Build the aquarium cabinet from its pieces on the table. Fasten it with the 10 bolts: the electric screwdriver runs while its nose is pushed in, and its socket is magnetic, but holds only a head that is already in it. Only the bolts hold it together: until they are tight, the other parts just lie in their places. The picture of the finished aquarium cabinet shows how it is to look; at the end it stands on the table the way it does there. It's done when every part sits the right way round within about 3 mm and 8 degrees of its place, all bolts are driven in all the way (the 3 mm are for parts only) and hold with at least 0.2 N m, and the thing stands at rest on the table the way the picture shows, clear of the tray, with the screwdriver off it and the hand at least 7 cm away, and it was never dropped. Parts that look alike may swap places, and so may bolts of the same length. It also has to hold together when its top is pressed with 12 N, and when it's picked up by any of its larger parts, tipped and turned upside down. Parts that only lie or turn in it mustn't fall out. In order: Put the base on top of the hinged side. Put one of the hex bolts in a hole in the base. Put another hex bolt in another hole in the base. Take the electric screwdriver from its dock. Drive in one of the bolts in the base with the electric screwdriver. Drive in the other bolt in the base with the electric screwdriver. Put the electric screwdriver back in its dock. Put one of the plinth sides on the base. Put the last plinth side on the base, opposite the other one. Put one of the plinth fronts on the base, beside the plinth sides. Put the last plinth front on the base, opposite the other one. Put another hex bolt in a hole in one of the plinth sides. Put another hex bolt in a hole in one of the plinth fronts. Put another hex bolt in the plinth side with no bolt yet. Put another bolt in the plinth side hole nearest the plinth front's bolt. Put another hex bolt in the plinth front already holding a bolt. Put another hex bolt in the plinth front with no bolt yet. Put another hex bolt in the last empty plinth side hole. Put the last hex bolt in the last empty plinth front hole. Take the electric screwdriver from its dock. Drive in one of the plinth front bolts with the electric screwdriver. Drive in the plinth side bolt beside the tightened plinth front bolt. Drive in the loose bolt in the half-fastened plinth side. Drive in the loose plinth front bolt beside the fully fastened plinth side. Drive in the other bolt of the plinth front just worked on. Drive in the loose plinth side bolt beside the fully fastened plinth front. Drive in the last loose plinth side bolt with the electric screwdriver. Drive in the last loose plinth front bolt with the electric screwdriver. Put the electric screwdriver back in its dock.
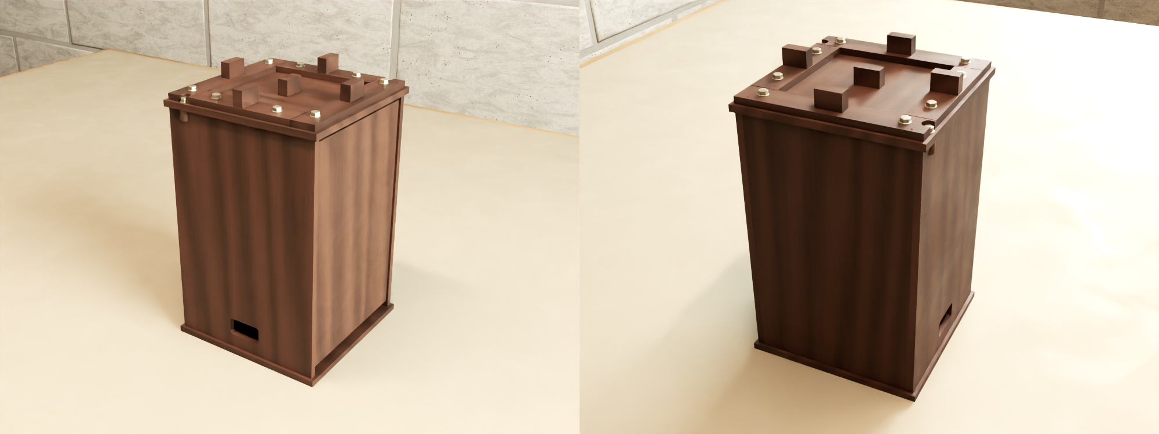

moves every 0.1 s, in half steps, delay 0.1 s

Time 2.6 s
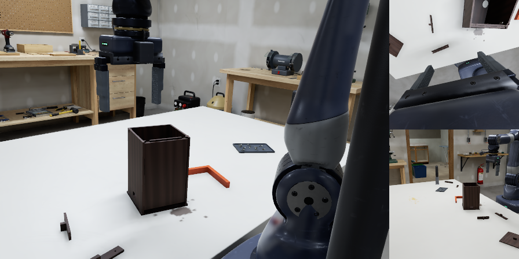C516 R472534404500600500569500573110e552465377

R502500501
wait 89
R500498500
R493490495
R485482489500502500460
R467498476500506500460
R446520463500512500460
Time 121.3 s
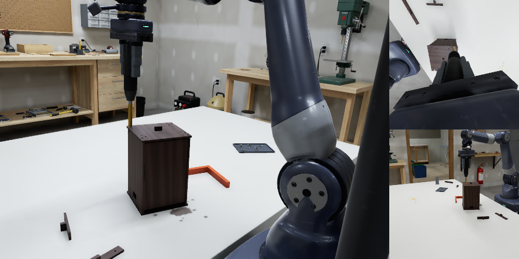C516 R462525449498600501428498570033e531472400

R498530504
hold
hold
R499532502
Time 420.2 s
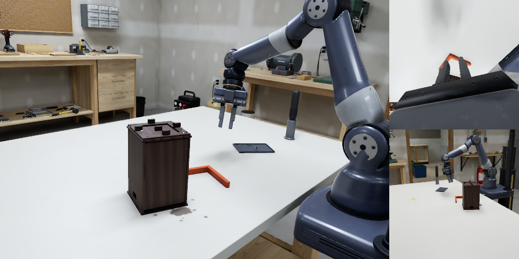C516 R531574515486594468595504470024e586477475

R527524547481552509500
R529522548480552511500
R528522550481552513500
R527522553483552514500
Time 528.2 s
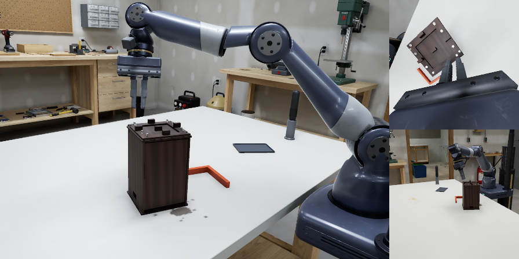C516 R468546457502595469401499488012e548500458

B500456500
B500463500
B500479500
hold
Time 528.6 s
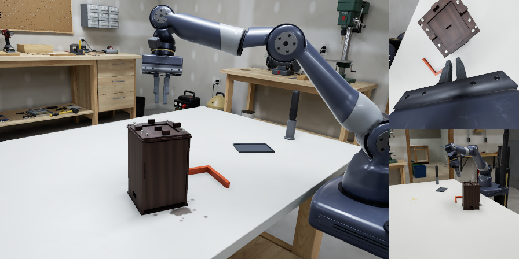C516 R480546471502595469401498488012e561500471

hold
hold
hold
hold
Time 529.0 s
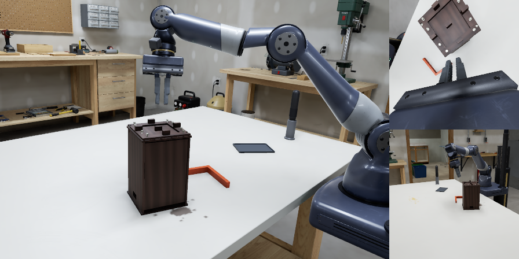C516 R480546470502595469401498488012e561500472

hold
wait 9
R505498502500500500540
R515494511500502500540
R528490526500504500540
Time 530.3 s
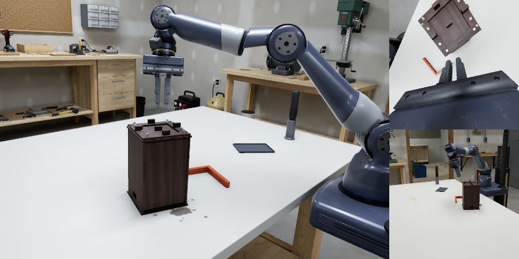C516 R480546471502595469401498488016e562500472

R548488545502508501500
R562492558504512502500
R574492566504516502500
R578492572504518500500
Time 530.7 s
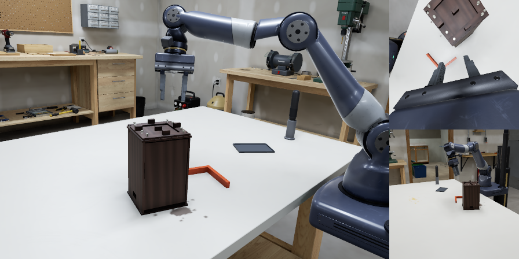C516 R489545479500595470400498494052e571491475

R579494574505520498500
R580496577505522498500
R580496575504522500500
R579496572507522499500
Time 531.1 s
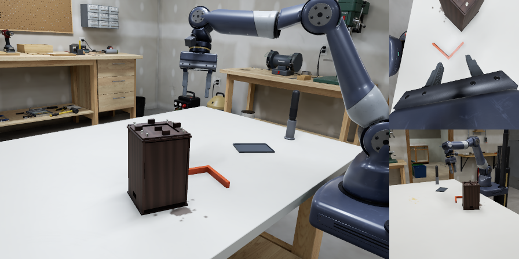C516 R506544495496596473400498509056e586480478

R579498572507524499500
R579500574505526498500
R580498577506526496500
R578496576506526496500
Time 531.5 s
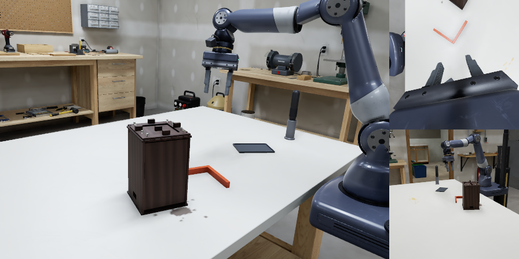C516 R522544511492597478404498527056e598475479

R577496573506528496500
R579498574506528496500
R577498573506526496500
R579498574506528496500
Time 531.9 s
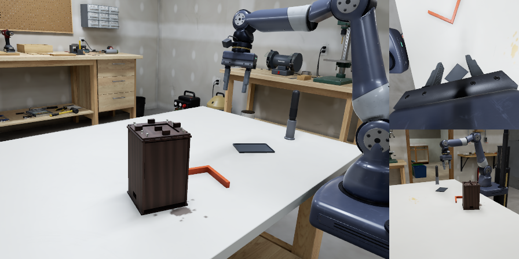C516 R539544527491598484411499546056e607472481

R579498572506528496500
R579498574506528496500
R576496575507528494500
R574496574505528493500
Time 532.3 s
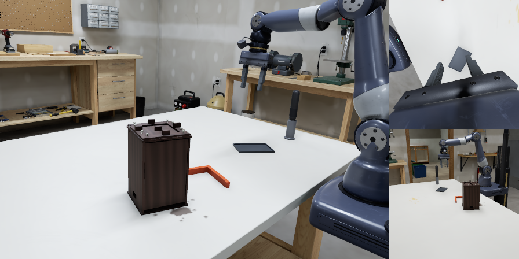C516 R556543543490599490423499563056e613471483

R576496575504528495500
R579498579504528495500
R579498574505526493500
R581498573503524493500
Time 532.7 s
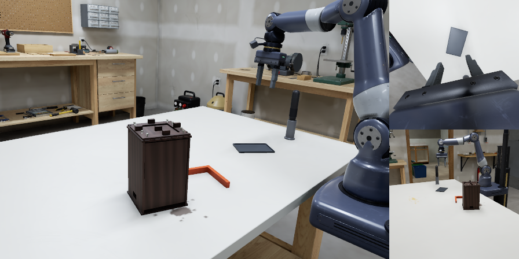C516 R572543560492600495437499578056e616472489

R579498572502524495500
R580498575502524495500
R577498573502522495500
R577498573502522495500
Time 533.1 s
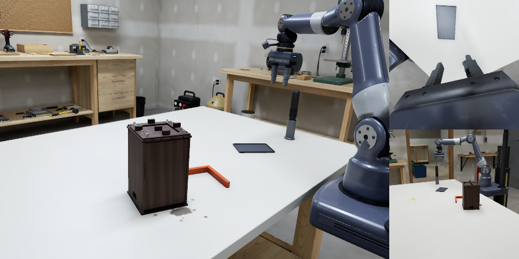C516 R590542576496600497453500588056e619476498

R578500572502520495500
R573502567503518497500
R565504560503516497500
R555506553502512496500
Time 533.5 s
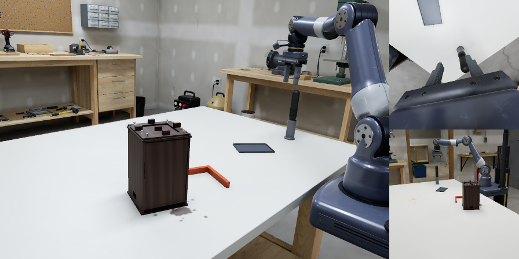C516 R606542592498600499467500594056e622482509

R538512537
R522518520501504498500
R509512509
hold
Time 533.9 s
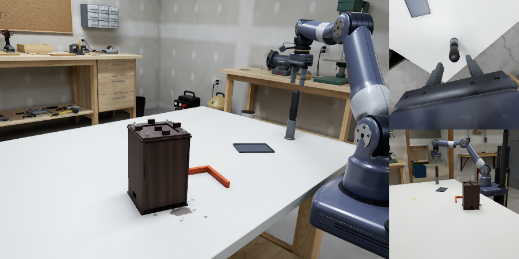C516 R615545600500600500473500596056e625487517

hold
hold
hold
R501498498
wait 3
R501500498
R500508496
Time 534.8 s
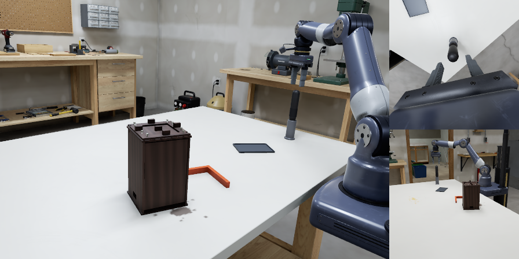C516 R615546601500600500473500596056e625487517

R500518496
R500530496
R500542496
R500554496
